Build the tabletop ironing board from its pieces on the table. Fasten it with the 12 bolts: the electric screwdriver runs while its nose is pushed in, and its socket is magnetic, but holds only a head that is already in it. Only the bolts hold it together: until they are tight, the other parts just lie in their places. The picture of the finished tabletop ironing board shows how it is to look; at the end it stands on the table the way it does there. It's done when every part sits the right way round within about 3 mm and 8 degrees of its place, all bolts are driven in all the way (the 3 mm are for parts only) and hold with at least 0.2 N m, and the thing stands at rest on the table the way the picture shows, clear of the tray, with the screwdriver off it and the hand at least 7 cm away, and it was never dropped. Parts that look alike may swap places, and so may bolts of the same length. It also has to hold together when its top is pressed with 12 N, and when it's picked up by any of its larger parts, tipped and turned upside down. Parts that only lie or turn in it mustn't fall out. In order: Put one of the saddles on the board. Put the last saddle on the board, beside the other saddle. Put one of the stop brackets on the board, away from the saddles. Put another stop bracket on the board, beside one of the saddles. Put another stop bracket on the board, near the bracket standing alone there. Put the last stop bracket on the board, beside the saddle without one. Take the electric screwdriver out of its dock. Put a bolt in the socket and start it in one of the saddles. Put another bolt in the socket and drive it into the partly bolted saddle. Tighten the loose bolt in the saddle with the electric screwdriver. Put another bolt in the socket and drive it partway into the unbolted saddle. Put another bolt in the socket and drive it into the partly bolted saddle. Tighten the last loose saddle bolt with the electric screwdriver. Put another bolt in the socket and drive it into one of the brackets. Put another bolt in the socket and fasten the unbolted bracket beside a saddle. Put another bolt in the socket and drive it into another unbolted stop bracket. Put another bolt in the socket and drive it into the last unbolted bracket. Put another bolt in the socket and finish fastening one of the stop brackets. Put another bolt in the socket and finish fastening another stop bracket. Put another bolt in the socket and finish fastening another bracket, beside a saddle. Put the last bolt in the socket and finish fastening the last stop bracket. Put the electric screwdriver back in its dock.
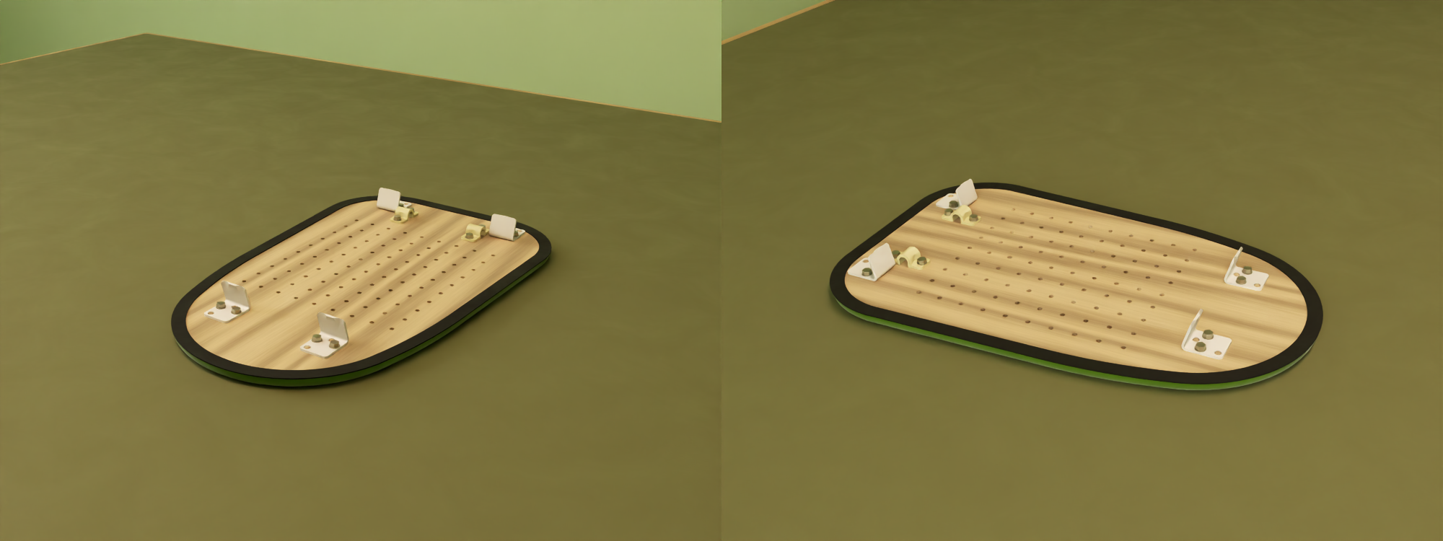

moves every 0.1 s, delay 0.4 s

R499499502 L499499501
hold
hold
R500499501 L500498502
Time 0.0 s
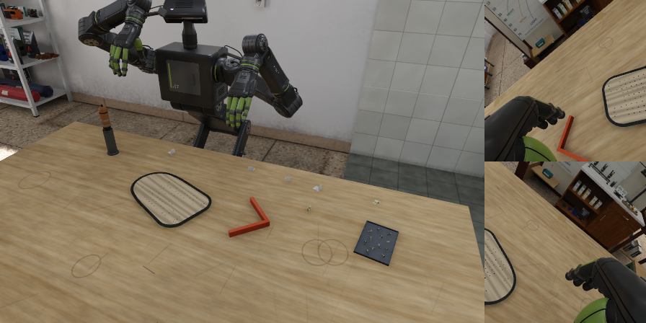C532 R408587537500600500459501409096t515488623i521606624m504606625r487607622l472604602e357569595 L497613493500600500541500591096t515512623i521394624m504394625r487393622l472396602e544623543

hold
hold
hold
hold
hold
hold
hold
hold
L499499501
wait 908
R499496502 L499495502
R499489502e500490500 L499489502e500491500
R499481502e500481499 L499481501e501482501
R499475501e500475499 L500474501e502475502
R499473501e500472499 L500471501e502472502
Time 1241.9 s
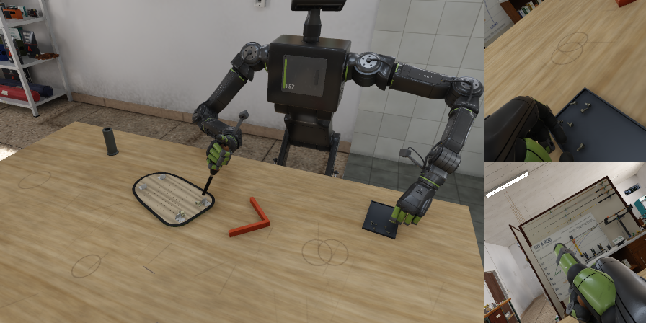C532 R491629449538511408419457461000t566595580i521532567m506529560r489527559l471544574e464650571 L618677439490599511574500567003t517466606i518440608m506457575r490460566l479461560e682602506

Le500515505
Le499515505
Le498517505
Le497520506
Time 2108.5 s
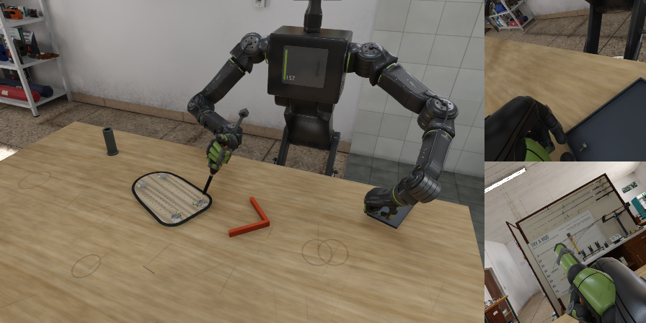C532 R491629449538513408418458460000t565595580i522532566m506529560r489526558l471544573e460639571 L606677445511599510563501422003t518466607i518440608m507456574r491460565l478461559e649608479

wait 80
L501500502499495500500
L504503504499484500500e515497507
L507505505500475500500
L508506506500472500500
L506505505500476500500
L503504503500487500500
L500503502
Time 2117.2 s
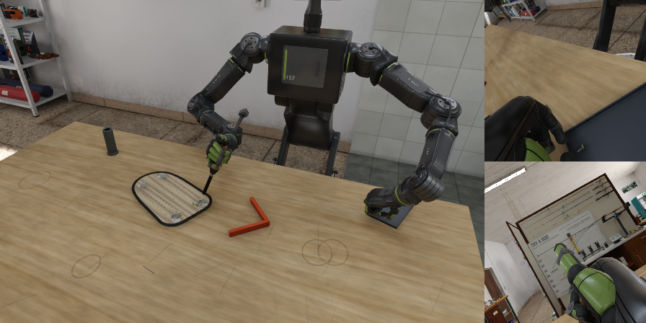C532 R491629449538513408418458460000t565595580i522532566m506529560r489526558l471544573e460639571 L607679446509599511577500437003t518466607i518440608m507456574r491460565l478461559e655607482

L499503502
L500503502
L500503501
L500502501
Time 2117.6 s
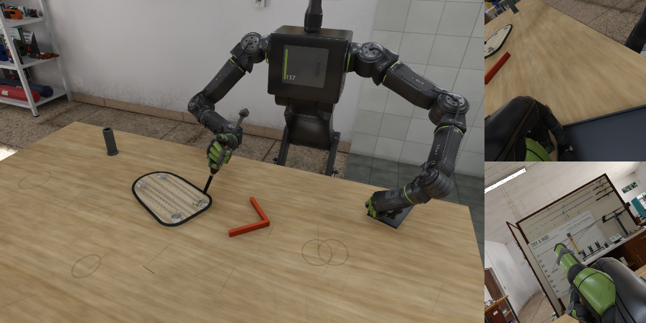C532 R491629449538513408418458460000t565595580i522532566m506529560r489526558l471544573e460639571 L609681447507599513589500455003t518466607i518440608m507456574r491460565l478461559e660607486

L500502502
hold
L500502501
hold
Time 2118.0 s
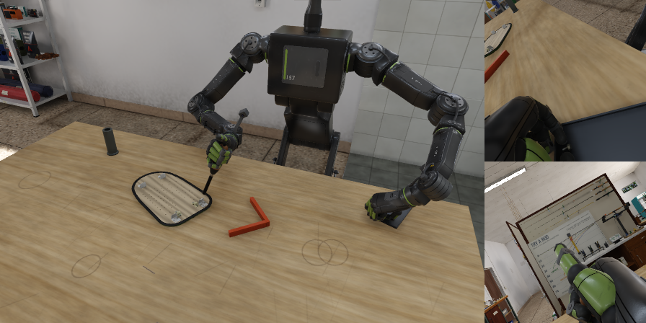C532 R491629449538513408418458460000t565595580i522532566m506529560r489526558l471544573e460639571 L609683448506599513589500455003t518466607i518440608m507456574r491460565l478461559e660608486

Li500499501
hold
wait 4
Lt500497499i500502499m500500499l500500499
Lt500495498i500504498m500500497r500500497l501500497
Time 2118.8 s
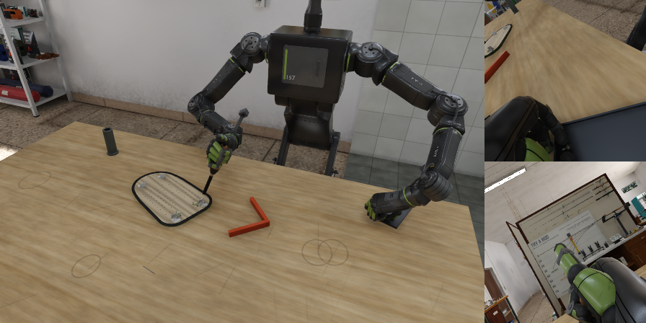C532 R491629449538513408418458460000t565595580i522532566m506529560r489526558l471544573e460639570 L609683448506599513589501455003t518466606i518440607m507456574r491460565l478461559e660608486

hold
Lm500500497r500500497l501499497
Li500502500m500500497r500500497l501499497
L500499501500500500500t500499500m500500497
Lt500499500m500500497r500500497l500500498
Lt500498500i500502501m500500497r499500497l500500498
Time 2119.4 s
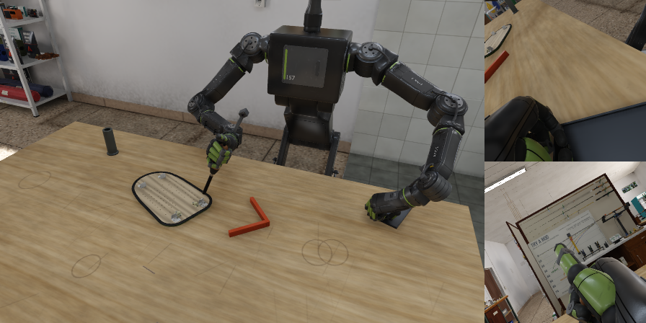C532 R491629449538513408418458460000t565595580i522532566m506529560r489526558l471544573e460639570 L609683448506599514589501455000t518462605i519444605m507456571r491460563l479461556e660608486

Li500502500m500500497l500500498
Lt500498500i500502500m500500497r500499498l500499498
Lt500497499i500502499
Lm500499498l500499499
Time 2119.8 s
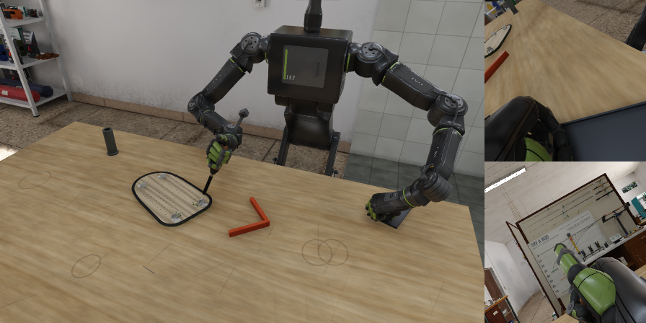C532 R491629449538513408418458460000t565595580i522532566m506529560r489526558l471544573e460639570 L609683448506599514589501455000t518460605i519446606m507456567r491460559l479460553e660608486

Li500503499r499499499l500499499
hold
Lr499498499
L499499501499499499500
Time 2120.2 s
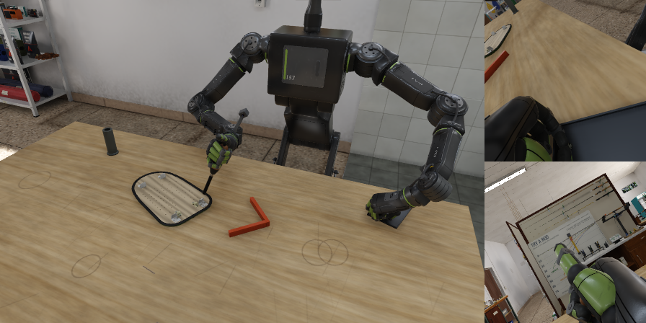C532 R491629449538513408418458460000t565595580i522532566m506529560r489526558l471544573e460639571 L609683448506599514589501455000t518460605i519446607m507456564r491459557l479459551e660608486

hold
hold
hold
hold
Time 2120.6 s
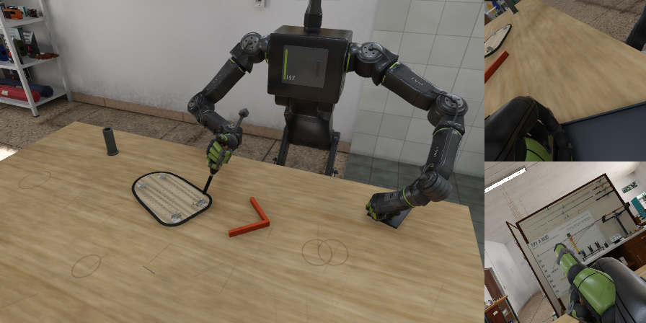C532 R491629449538513408418458460000t565595580i522532566m506529560r489526558l471544573e460639571 L609683448506599513589500455000t518460605i519446607m507455563r490458556l478458551e660608486

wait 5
L499498500
L499494500t500498500m500500501l500500501
L499489500i500502499r500500501
L500483501t500499500m500500502r500500502l501501502
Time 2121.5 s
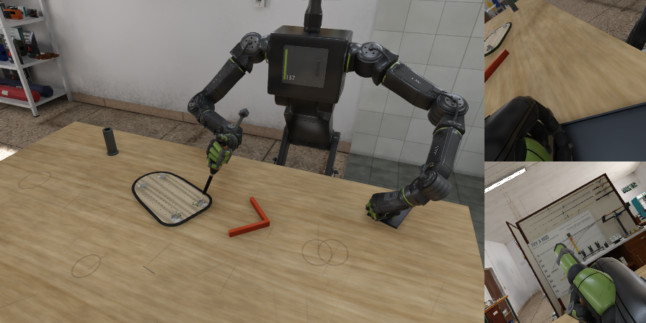C532 R491629449538513408418458460000t565595580i522532566m506529560r489526558l471544573e460639571 L609683448507599513590500455000t518460605i519446607m507455563r490458556l478458551e660608486

L501483501m500500502
L500489501m500500502r500500502
Ll500500501
Lm500501502r500501501l500500501
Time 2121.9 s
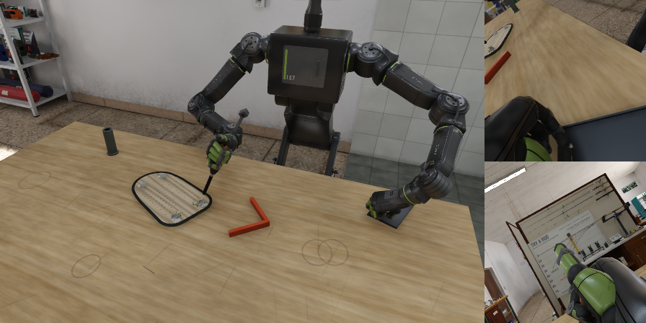C532 R491629449538513408418458460000t565595580i522532566m506529560r489526558l471544573e460639571 L608680447507599513590500455000t518460606i519446607m507455564r490458557l478459552e661606486

hold
L500499502
hold
Lr500500501l501500501
hold
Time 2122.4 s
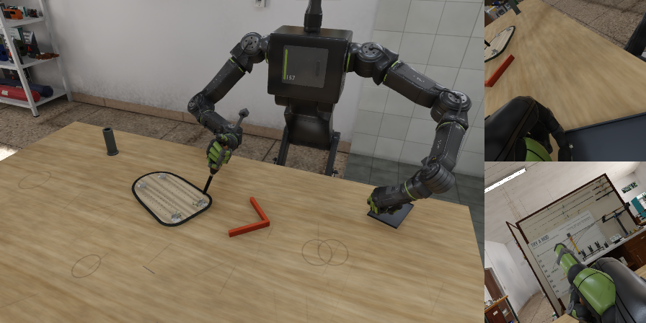C532 R491629449538513408418458460000t565595580i522532566m506529560r489526558l471544573e460639571 L608677447507599513590500456000t518460606i519446607m507456567r490458559l478459554e662605487

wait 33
R504495505499500499500 L493496503504498500500
R510490510498500498500 L484494505508496501500
R517483516496500496500 L471490509514492502500
R523477521494499494500 L461486513520489503500
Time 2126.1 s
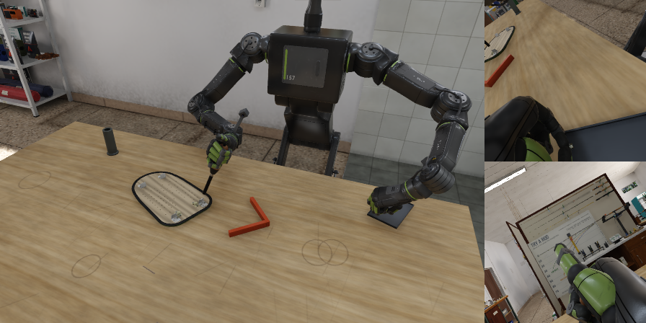C532 R491629449538513408418458460000t565595580i522532566m506529560r489526558l471544573e460639571 L608677447507599513590500456000t518460606i519446607m507457567r490459560l479459555e662605487

R528474524492499493500 L455484514523487503500
R528473525491499493500 L453484514523486503500
R528473525491499493500 L453484514524486503500
R528472525492499493500 L453485514524486503500
